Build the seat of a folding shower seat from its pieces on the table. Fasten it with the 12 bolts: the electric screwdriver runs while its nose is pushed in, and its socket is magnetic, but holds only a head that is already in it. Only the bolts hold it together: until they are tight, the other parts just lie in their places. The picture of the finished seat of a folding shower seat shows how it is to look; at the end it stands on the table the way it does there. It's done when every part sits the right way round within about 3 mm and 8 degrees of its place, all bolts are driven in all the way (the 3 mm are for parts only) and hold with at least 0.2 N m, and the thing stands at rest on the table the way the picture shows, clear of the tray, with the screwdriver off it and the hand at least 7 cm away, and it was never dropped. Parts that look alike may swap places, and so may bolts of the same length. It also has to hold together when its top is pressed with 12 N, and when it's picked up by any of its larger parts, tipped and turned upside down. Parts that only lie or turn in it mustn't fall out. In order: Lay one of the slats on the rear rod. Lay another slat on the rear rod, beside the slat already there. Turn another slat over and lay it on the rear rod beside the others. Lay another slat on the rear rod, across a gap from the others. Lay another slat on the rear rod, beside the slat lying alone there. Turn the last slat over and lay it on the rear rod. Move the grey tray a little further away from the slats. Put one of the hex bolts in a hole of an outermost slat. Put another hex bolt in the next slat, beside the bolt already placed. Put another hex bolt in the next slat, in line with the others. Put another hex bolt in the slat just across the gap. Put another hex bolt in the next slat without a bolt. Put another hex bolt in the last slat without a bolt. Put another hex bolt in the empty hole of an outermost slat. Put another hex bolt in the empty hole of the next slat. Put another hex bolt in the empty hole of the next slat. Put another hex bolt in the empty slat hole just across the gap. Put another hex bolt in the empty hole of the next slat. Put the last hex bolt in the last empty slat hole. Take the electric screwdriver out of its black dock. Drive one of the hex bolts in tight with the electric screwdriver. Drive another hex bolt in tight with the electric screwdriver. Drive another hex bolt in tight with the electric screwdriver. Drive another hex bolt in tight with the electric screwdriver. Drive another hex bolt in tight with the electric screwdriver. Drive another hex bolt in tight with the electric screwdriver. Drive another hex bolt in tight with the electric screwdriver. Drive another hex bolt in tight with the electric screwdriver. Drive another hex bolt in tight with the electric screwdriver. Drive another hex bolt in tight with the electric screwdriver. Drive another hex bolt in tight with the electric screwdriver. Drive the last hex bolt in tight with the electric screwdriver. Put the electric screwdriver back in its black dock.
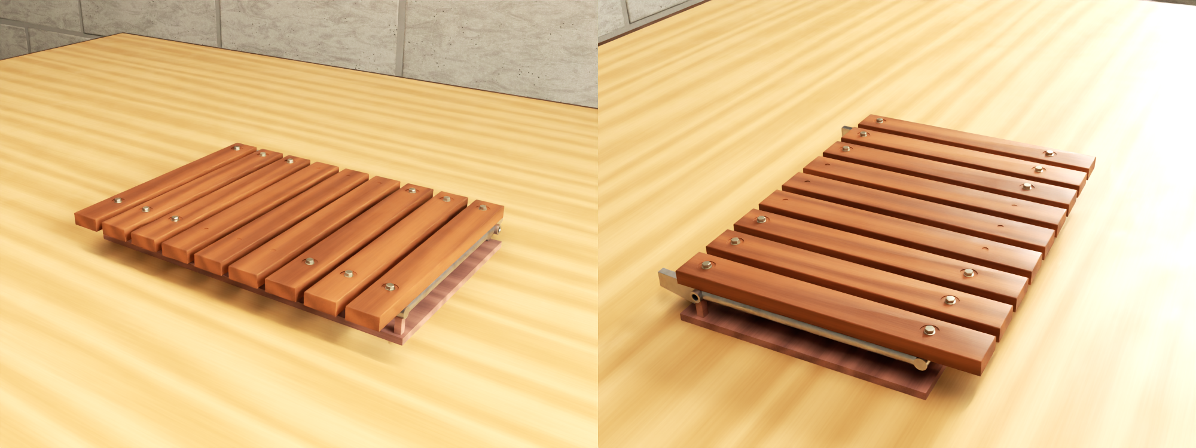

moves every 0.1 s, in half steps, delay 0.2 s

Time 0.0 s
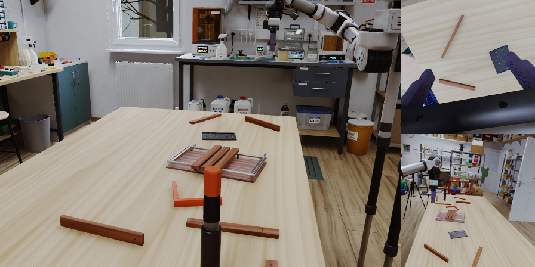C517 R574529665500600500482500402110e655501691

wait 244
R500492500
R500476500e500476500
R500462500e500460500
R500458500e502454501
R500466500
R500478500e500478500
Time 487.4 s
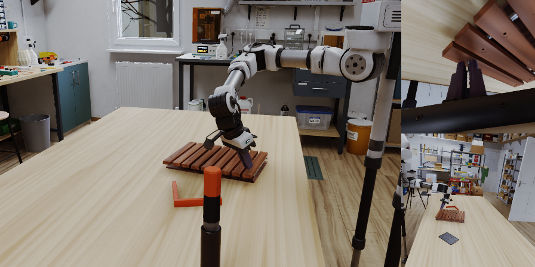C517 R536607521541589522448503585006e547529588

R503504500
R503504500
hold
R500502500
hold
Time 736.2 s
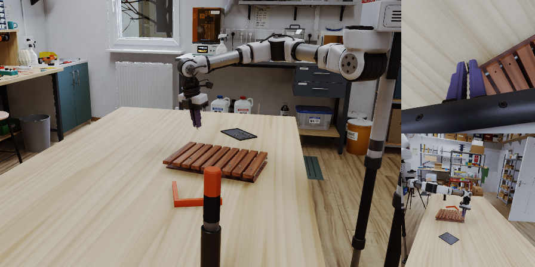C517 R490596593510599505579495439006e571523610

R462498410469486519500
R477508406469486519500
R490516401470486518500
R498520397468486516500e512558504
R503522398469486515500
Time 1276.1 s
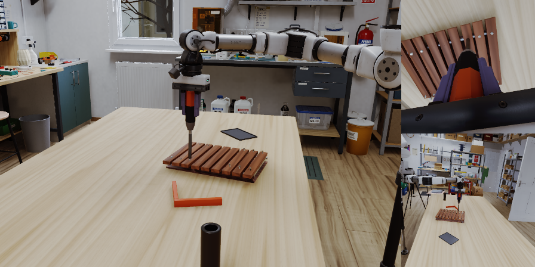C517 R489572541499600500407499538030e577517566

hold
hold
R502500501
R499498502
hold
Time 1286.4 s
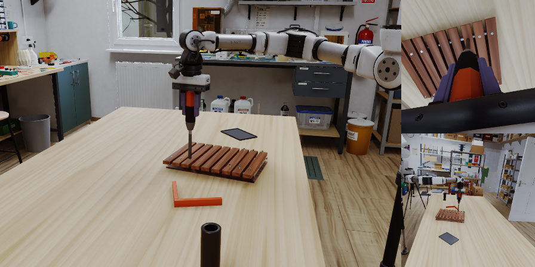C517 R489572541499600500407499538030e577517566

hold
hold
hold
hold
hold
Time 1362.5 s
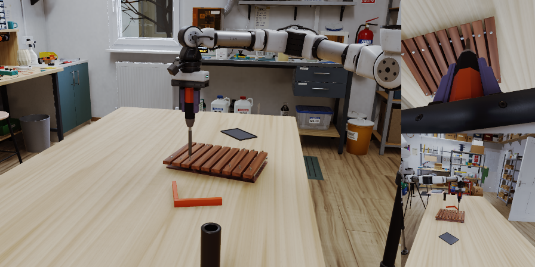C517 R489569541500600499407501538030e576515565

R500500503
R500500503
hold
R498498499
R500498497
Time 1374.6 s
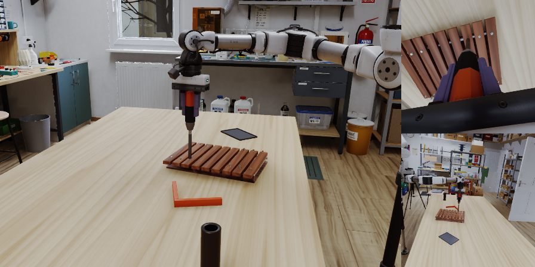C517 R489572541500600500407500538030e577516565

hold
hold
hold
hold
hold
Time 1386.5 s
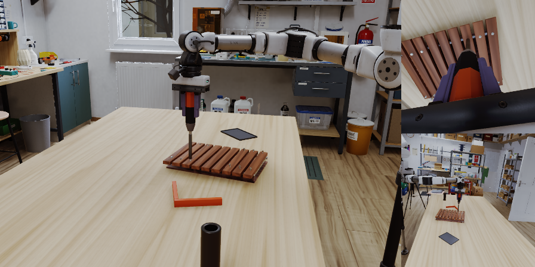C517 R489573541500600500407500538030e577516565

hold
R500508500
R502508501
R502510501
hold
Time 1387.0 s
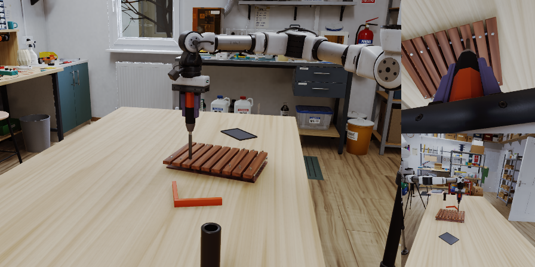C517 R489573541500600500407500538030e577517565

hold
hold
R500510500
hold
hold
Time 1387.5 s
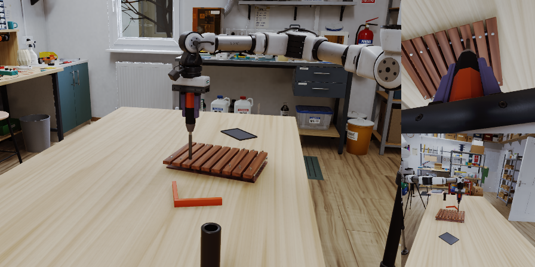C517 R489573541500600499407500538030e577517566

hold
hold
hold
R500510500
hold
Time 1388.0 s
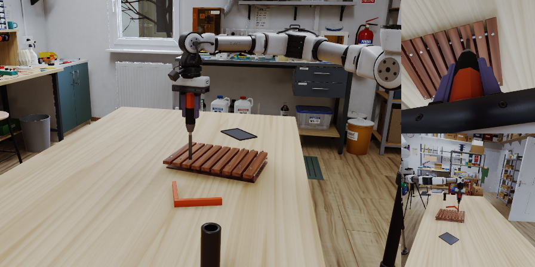C517 R489573541500600500407500538030e577517565

hold
hold
hold
hold
hold
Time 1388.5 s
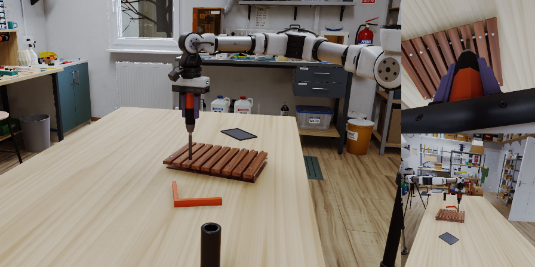C517 R489574541500600500407500538030e576517565

hold
R502510501
hold
R500510500
hold
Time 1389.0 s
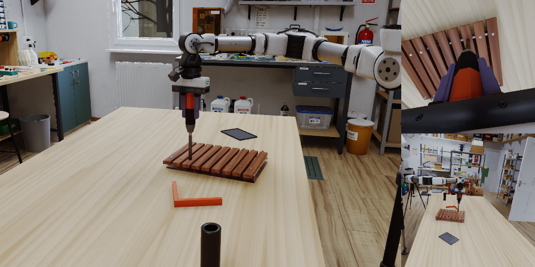C517 R489574541500600499407500538030e577517566

hold
hold
hold
hold
hold
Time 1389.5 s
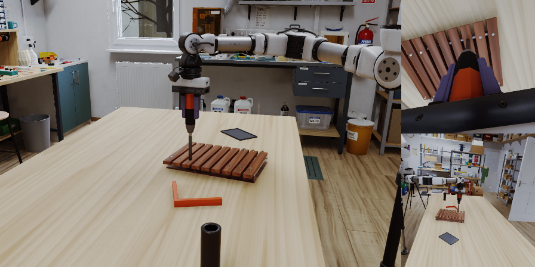C517 R489574541500600500407500538030e576517565

hold
hold
hold
hold
hold
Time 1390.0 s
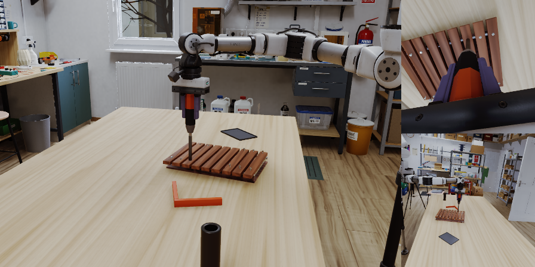C517 R489574541500600500407500538030e576517565

hold
hold
hold
hold
hold
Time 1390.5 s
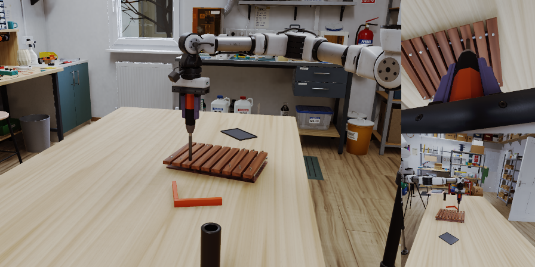C517 R489574541500600500407500538030e576517565

hold
hold
hold
hold
hold
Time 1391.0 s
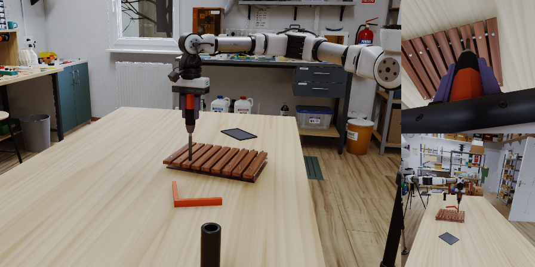C517 R489574541500600500407500538030e576517565

hold
hold
hold
hold
hold
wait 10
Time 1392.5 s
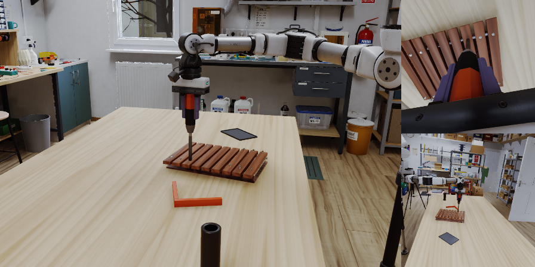C517 R489574541500600500407500538030e576517565

hold
hold
hold
hold
hold
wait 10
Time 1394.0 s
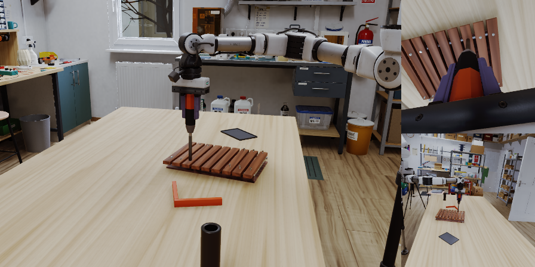C517 R489574541500600500407500538030e577517565

hold
hold
hold
hold
hold
hold
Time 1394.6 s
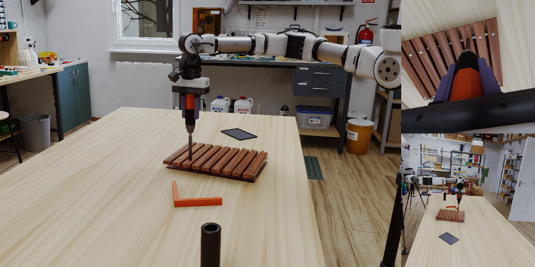C517 R489574541500600500407500538030e576517565

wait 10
R500506500
R500504500
R500500500
R500496500
R501488498
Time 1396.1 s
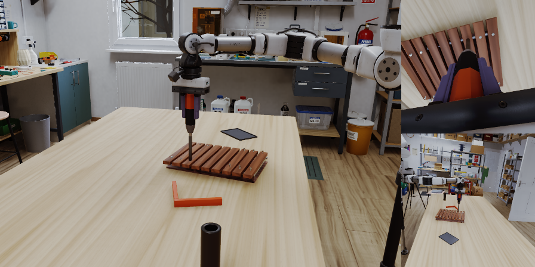C517 R489574541500600500407500538030e576517565

R503480500
R515472496
R529474491
R547480483
R565486476
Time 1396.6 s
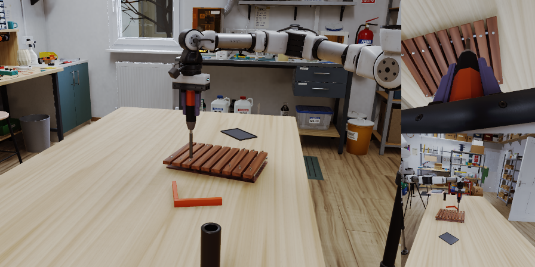C517 R492569540500600500407500538030e579514567

R580488472
R588488468
R585490468
R578494471e552502521
R558496478
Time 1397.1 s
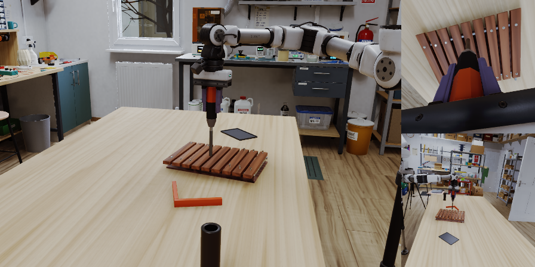C517 R513566533500600500407500538030e594511574

R538498486
R520498493
hold
hold
hold
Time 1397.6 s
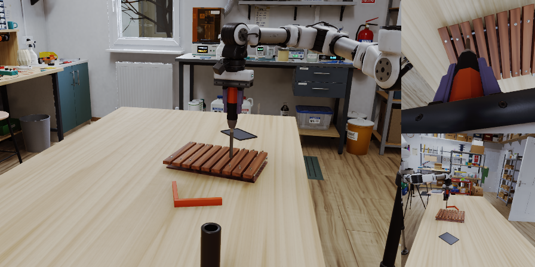C517 R523566529501600500407501538030e600512576

hold
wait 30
R497500500
R496504499
R497506498
R498506496
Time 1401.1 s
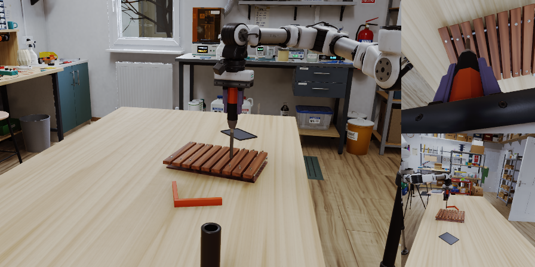C517 R522567529501600500407501538030e599512576

R498506496
R498506499
R500508500
R501510498
R501510498
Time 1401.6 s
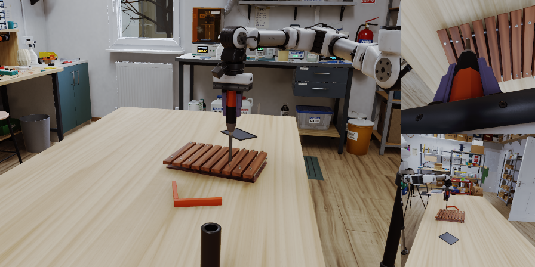C517 R521570529501600500407501538030e598513576

R500508500
R502504501
hold
R500500500
hold
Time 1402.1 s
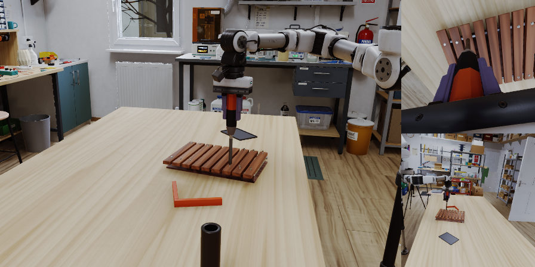C517 R522571528501600500407501538030e599514576

hold
hold
R501500498
R502500497
R503500500
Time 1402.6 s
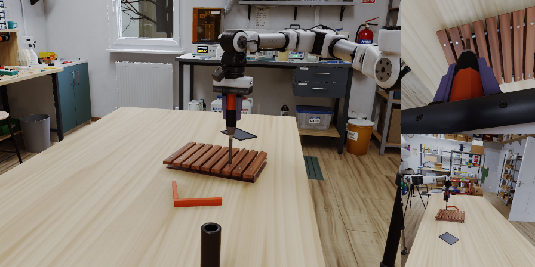C517 R522571528501600500407501538030e599514576

R502502501
R500502503
R499502502
R499504502500500500500
hold
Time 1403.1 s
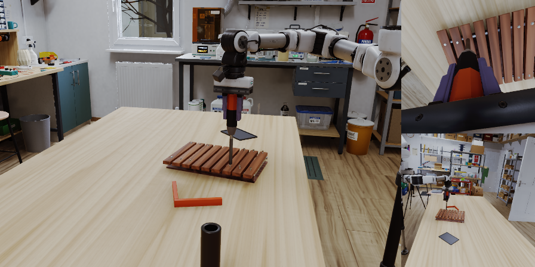C517 R522571528500600499407501538030e599515576

hold
R498500499
hold
hold
R500500500
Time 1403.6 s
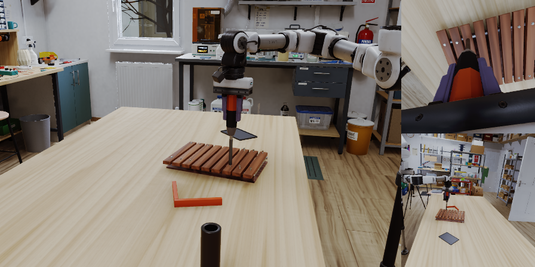C517 R522572528501600500407501538030e599515576

hold
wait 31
R502498501
hold
R497498500
R496496499
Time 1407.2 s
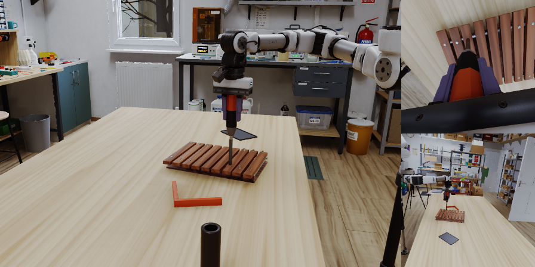C517 R522572528500600500407501538030e599515576

R498496499
R502496497
hold
R503498500
R500500503
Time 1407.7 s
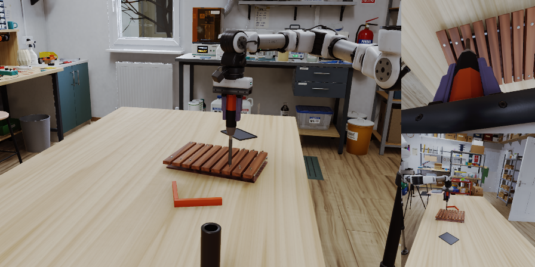C517 R522572528500600500407500538030e599514576

R500500503
hold
R500498500
R498498499
hold
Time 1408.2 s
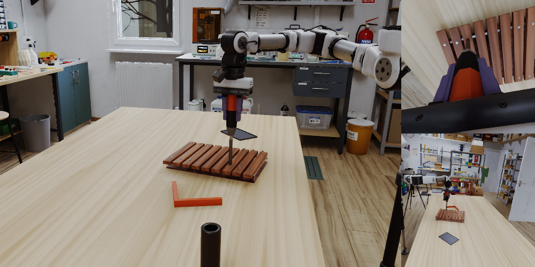C517 R522572528500600500407501538030e599515576

hold
R500500497
hold
R500498500
hold
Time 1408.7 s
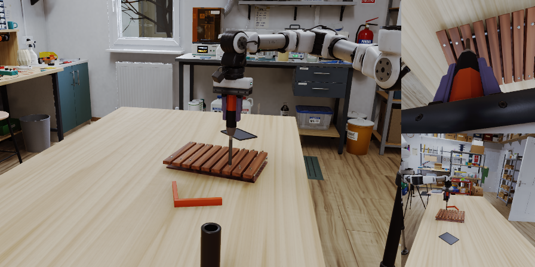C517 R521572528500600500407500538030e598515576

hold
hold
hold
hold
hold
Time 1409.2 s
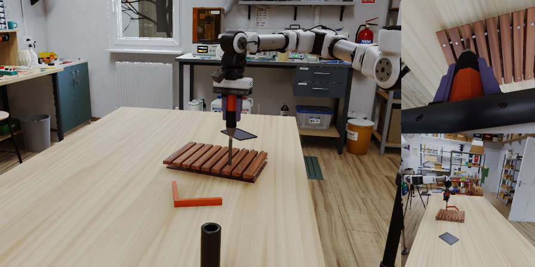C517 R521572528500600500407500538030e598515576

hold
hold
hold
hold
hold
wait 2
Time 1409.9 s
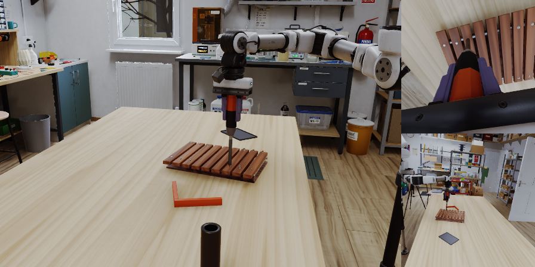C517 R521572528500600500407500538030e598515576

hold
hold
hold
hold
hold
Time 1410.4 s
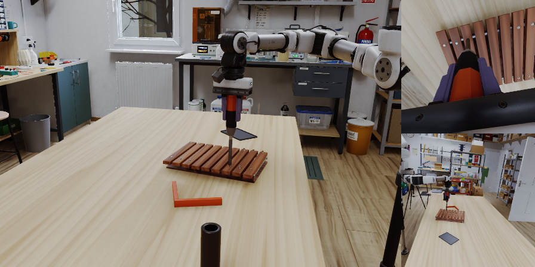C517 R521572528500600500407500538030e598515576

hold
hold
hold
hold
hold
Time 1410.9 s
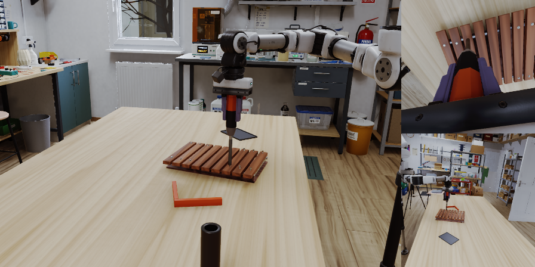C517 R521572528500600500407500538030e598515576

hold
hold
hold
hold
hold
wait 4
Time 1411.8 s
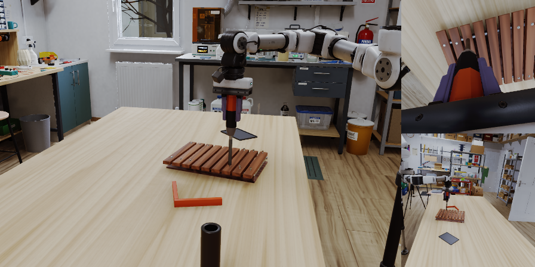C517 R521572528500600500407500538030e599515576

hold
hold
hold
hold
hold
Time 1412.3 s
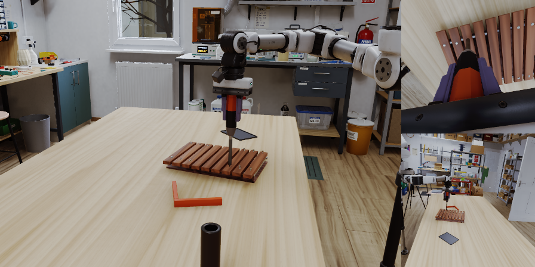C517 R521572528500600500407500538030e599515576

hold
R500500500
hold
R500502500
R500504500
R501506498
hold
